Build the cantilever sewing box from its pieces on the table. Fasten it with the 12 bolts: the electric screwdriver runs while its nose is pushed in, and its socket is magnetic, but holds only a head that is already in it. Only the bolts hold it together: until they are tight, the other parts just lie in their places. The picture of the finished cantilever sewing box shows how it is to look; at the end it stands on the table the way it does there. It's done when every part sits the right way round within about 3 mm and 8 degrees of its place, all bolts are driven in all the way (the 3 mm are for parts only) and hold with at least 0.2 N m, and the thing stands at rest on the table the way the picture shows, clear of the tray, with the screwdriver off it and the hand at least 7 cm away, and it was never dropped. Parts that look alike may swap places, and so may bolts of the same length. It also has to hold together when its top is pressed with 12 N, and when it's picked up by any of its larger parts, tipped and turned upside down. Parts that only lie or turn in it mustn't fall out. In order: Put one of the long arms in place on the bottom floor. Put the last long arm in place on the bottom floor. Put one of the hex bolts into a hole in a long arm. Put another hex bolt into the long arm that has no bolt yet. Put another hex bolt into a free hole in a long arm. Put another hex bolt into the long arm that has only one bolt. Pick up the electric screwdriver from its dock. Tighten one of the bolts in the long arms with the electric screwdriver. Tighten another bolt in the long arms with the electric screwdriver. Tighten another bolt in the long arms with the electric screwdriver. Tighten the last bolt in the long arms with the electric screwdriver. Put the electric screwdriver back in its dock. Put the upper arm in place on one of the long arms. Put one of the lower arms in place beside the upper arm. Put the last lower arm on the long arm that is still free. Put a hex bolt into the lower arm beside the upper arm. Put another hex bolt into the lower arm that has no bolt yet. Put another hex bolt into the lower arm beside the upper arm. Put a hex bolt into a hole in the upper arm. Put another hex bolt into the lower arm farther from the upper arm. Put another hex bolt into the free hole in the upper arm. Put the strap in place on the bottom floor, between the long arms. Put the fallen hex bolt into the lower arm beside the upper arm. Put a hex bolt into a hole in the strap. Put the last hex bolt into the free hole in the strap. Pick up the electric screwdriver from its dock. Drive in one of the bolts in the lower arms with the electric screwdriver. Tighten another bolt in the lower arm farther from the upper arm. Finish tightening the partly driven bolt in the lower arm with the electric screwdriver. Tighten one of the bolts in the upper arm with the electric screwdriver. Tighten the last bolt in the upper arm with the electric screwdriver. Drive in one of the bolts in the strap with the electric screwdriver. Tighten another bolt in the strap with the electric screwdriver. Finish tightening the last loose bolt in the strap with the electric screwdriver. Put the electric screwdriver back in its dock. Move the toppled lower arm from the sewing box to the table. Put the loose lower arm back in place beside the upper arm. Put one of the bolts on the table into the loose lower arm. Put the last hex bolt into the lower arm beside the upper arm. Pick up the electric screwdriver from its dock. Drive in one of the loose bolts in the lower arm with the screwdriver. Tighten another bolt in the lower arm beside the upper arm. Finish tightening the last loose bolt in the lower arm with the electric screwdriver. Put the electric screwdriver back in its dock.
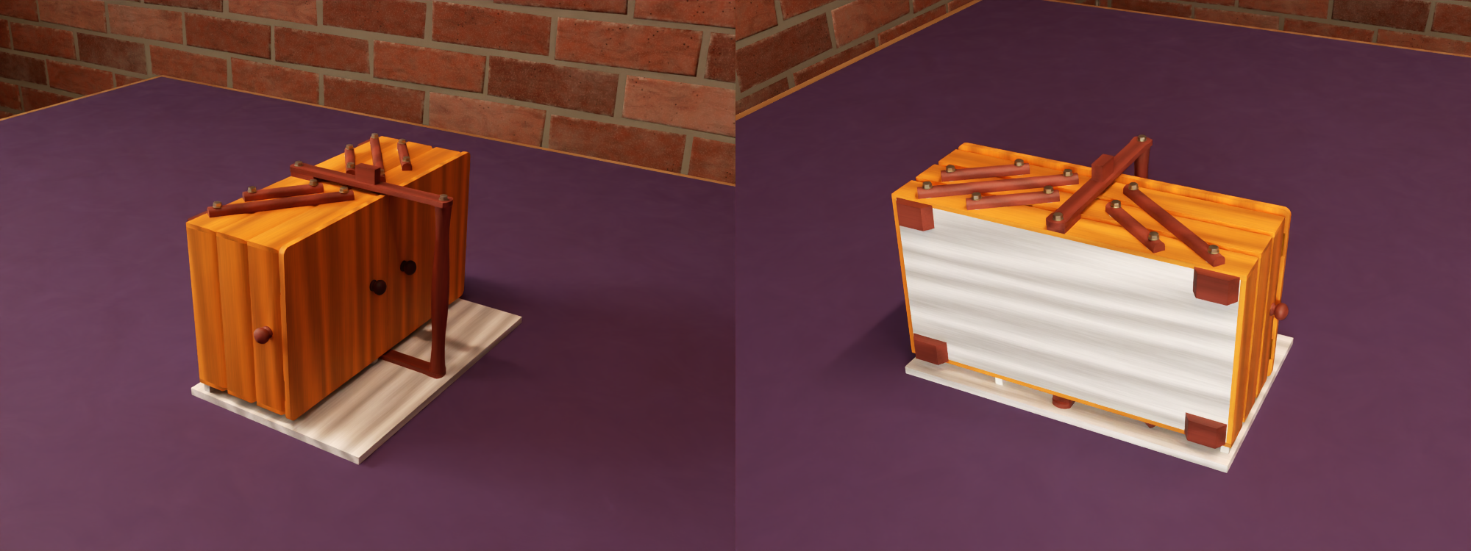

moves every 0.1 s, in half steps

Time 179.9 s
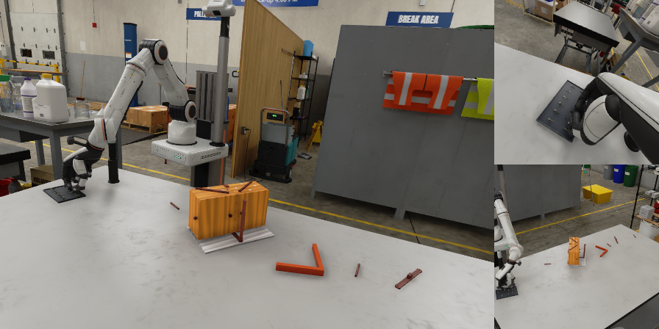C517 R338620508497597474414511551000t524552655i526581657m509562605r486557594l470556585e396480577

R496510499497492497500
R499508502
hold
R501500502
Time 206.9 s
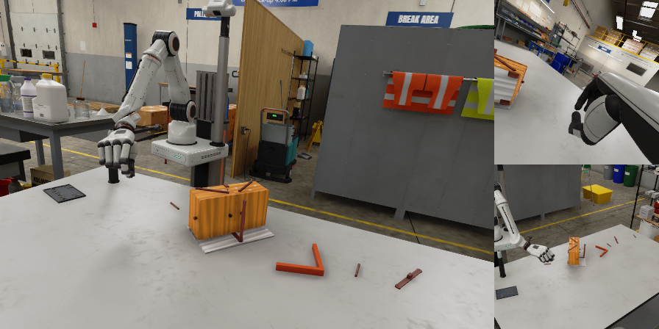C517 R410585467522587457511454412000t524553654i526581657m509562606r486557594l470556584e405469591

R442520518505536497500
R443522520505538495500
R445522523507538496500
R446522525507536498500
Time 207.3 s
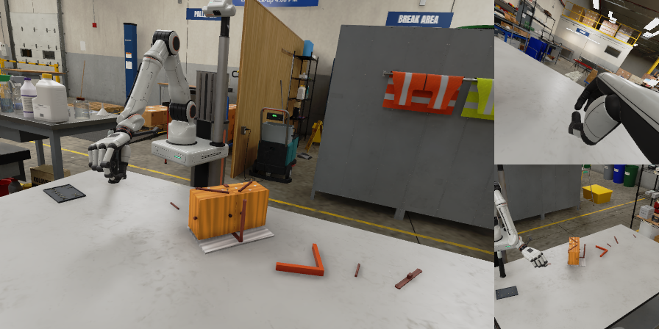C517 R395591471513589456481458411000t524553654i526581657m509562606r486557594l470556584e405468592

R446520523505536497500
R444520525505538495500
R445518523507538496500
R446518523507536498500
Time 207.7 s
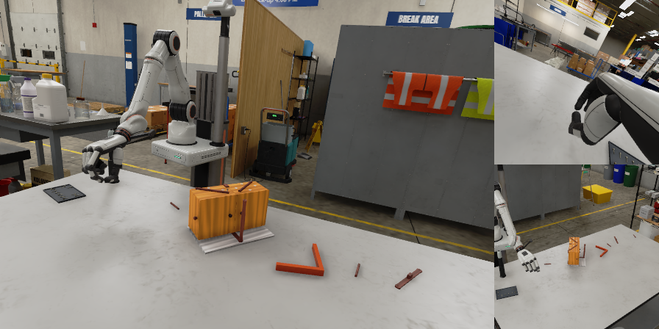C517 R382596477505590457455464418000t524553654i526581657m509562606r486557594l470556584e405468592

R446518523505536497500
R445516523505536495500
R445514523505538495500
R445514523503538495500
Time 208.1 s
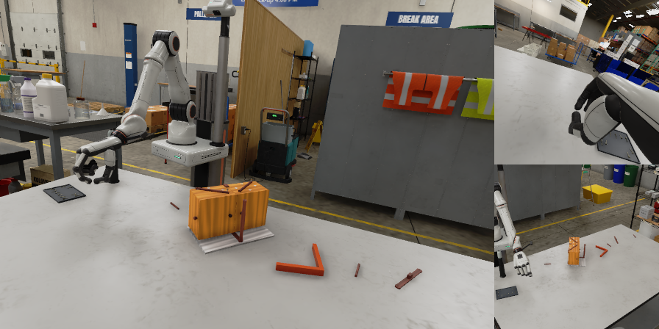C517 R371600481500592460435469430000t524553654i526581657m509562606r486557594l470556584e405469591

R446514523503538497500
R445512521503538497500
R447510521503538495500
R449512522503536495500
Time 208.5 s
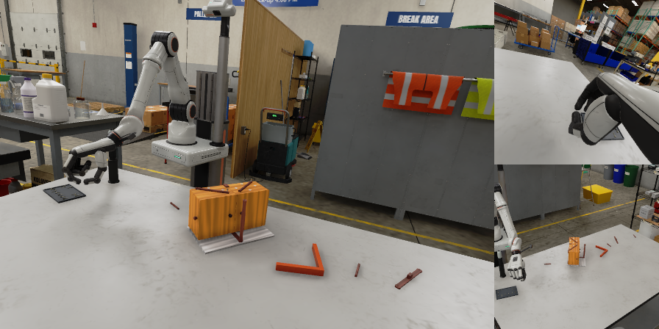C517 R359603487494593463417475451000t524553654i526581657m509562606r486557594l470556584e404470589

R448512524503536495500
R448512526503536495500
R450510526503538495500
R453510523503538495500
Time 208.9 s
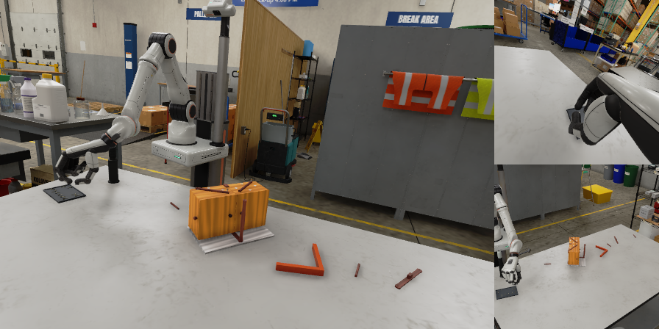C517 R346607493490594468404482479000t524553654i526581657m509562606r486557594l470556584e402472586

R455510523503536495500
R456512528504536493500
R458514528502536492500
R460514527502536492500
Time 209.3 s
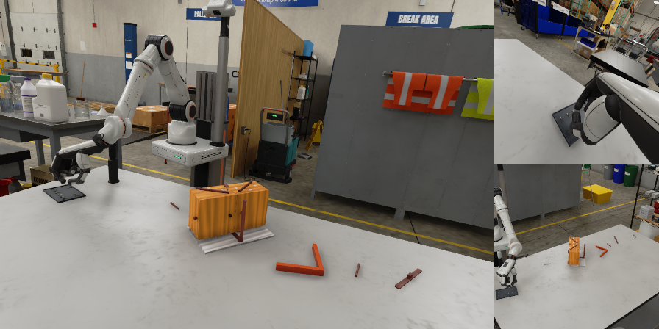C517 R337611499488595472401489505000t524553654i526581657m509562606r486557594l470556584e399475583

R460516529503536490500
R460514527503536490500
R462516527503536490500
R464516528501534490500
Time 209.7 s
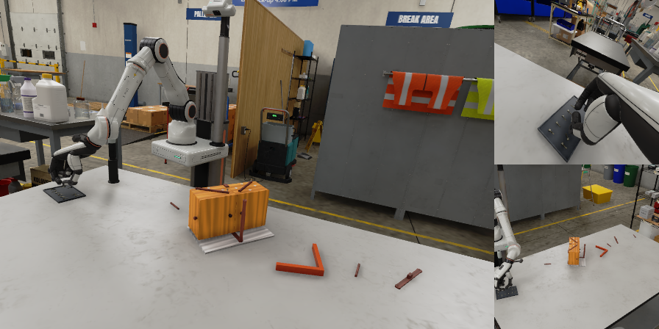C517 R328615506488596476405497532000t524553654i526581657m509562606r486557594l470556584e395479579

R470518527501528490500
R476516521502522494500
R487510511501512498500
R497502505
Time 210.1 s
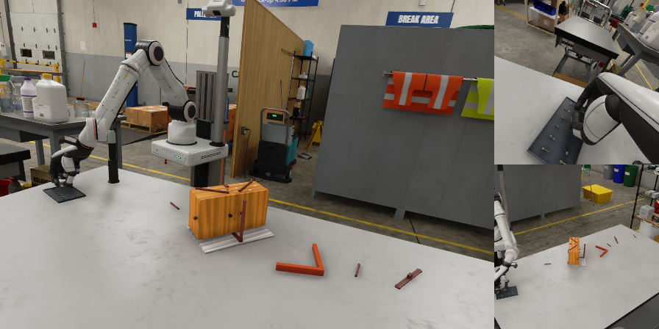C517 R323619510490597478412502548000t524553654i526581657m509562606r486557594l470556584e391482577

hold
R499498502
hold
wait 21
R500498500
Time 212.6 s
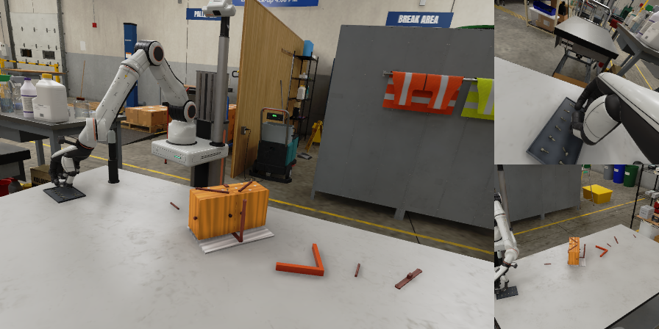C517 R323619510490597478412501548000t524553654i526581657m509562606r486557594l470556584e391482577

R496500491503502505500
R492504482508504510500
R493512480507502512500
R493514486505502512500
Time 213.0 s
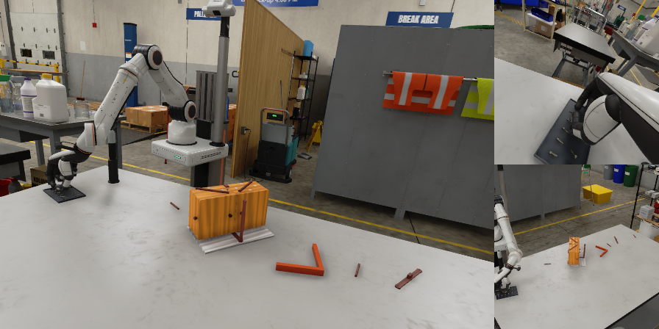C517 R322620507483597483413493549000t524553654i526581657m509562606r486557594l470556584e391486572

R496512493
R501508498
R501504502
hold
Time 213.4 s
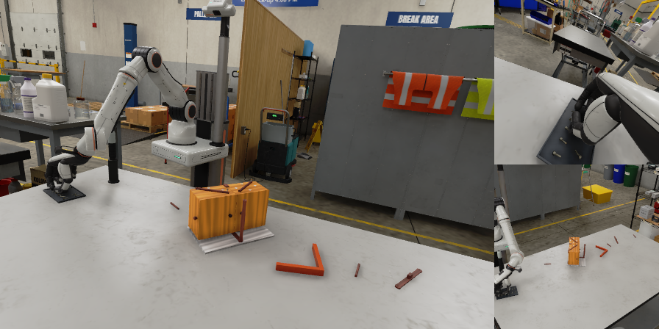C517 R321622506481597484414491550000t524554654i526581657m509562606r486557594l470556584e391489570

Rt500499501
hold
hold
Rt500502501i500497500
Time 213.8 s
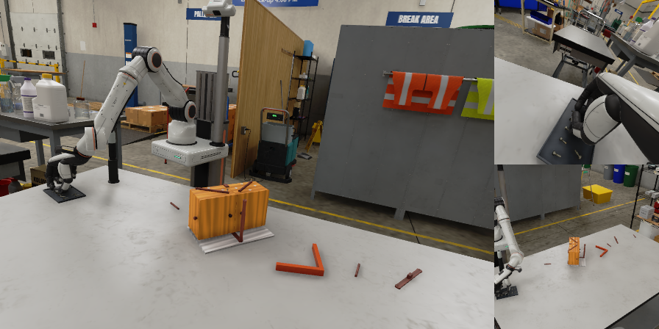C517 R321622506481597483414491550000t524554654i526581657m509562606r486557594l470556584e391489570

Rt500504501i501495500
Ri501495500
Rt500504500i501495499
Rt500500499i500499498m500500499r500500499l500500499
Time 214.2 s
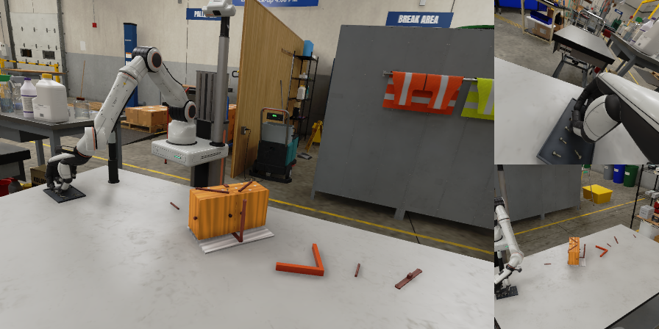C517 R321622506481597483414491549000t524557655i526578658m509562605r486557594l470556584e391489570

Ri500499498m500500497r500500498l500500498
Rm500500496r500500497
R499494502r500500497l500500498
R499490502m500500498
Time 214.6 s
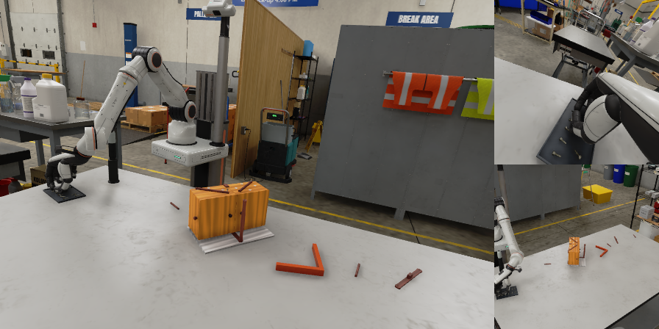C517 R321622506481597483414491550000t524556654i526578656m509562602r486557590l469556582e391489570

R499486502
R499486502
R499486502l501501499
R499488502
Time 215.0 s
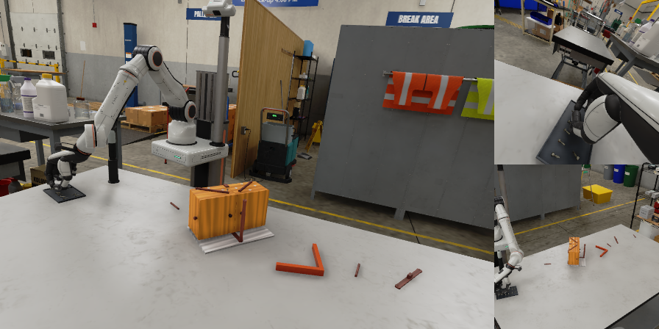C517 R321619506481597483414491550000t524556654i526578656m509562601r486557590l470556581e392487571

hold
hold
hold
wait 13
R504492499500496500500
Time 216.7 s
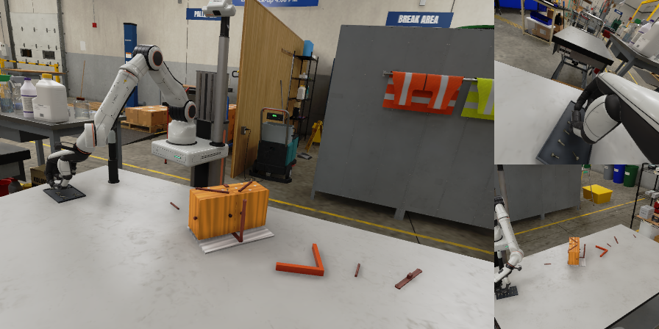C517 R321619506481597484414491550000t524556654i526578656m509562601r486557590l470557581e392487571

R510480492499490504500
R519470484500480506500
R528468480500472508500
R529466476499468510500
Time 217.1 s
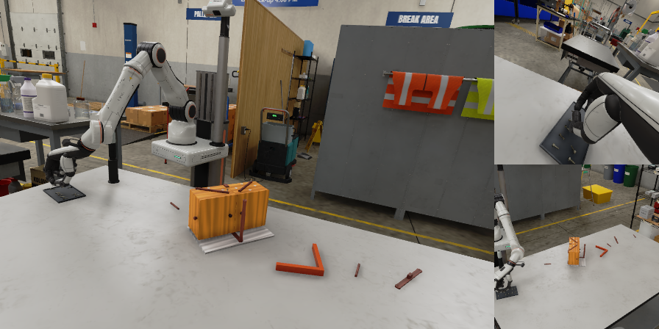C517 R325613502479596481408487537000t524556654i526578656m509562601r486557590l470557581e395483574

R531468477499464510500
R531470477499464510500
R535472476501464511500
R539474475501464511500
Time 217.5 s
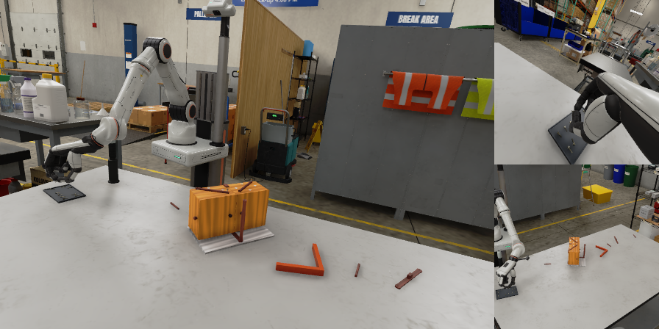C517 R332607496477594476403479510000t524556654i526578656m509562601r486557590l470557581e400478579

R540476479502464509500
R540476481502464509500
R540478479502464509500
R540480479502464509500
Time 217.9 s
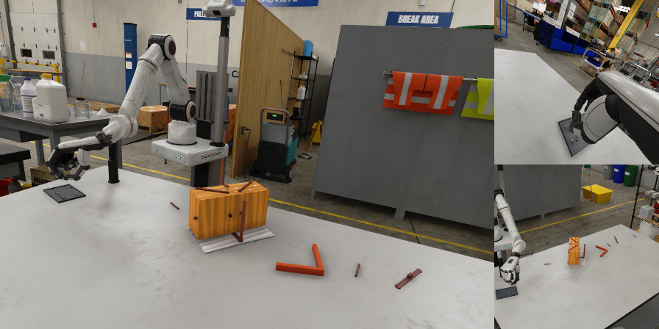C517 R341602491477593473406472483000t524556654i526578656m509562601r486557590l470557581e403474583

R542478480502464509500
R544478482502464509500
R545480485501464511500
R545482485503464511500
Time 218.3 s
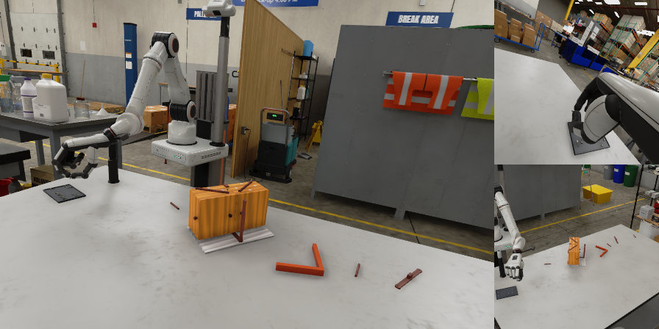C517 R349598486478593469415466460000t524556654i526577656m509562601r486557590l470557581e406471588

R548482483504464509500
R549482486504466509500
R549482488501464511500
R547486487501464511500
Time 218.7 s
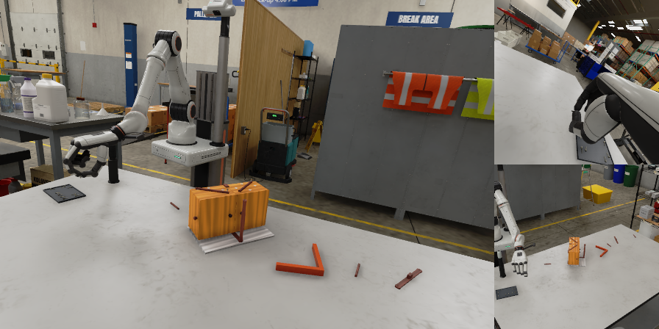C517 R362594482478592466435460435000t524556654i526577656m509562601r486557590l470557581e407468592

R547488487503466511500
R549486488503466511500
R548484490501464511500
R551482488501464513500
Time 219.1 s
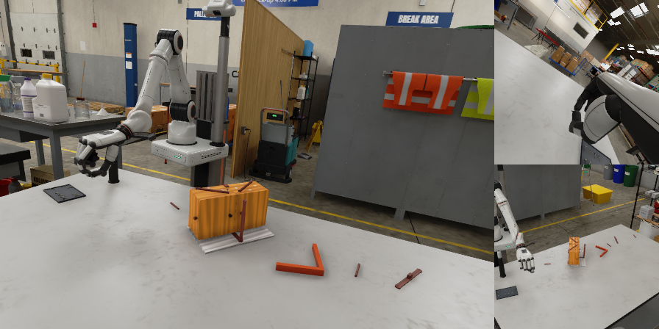C517 R373591479478590463459457420000t524556654i526577656m509562601r486557590l470557581e409467594

R551484486501466513500
R551486486501466513500
R550486490501464513500
R548484490501466513500
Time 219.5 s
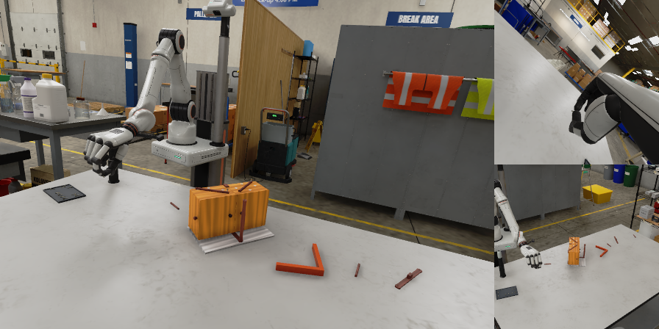C517 R384589475477588459486456411000t524556654i526577656m509562601r486557590l470557581e410466596

R551482488499466512500
R551480486496464514500
R551480486496464514500
R551480486498466514500
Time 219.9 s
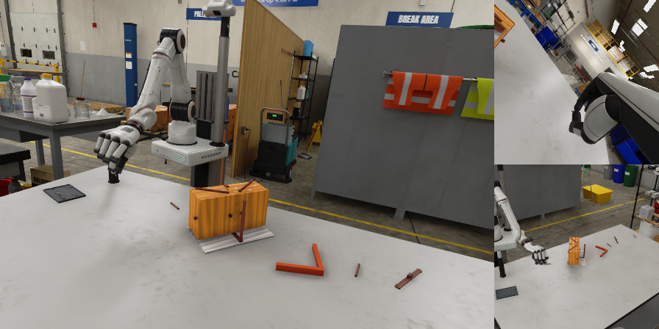C517 R396585472478586453515455412000t524556654i526577656m509562601r486557590l470557581e410465598

R553480485496466514500
R553480485495464511500
R553478485497464512500
R556478483497466512500
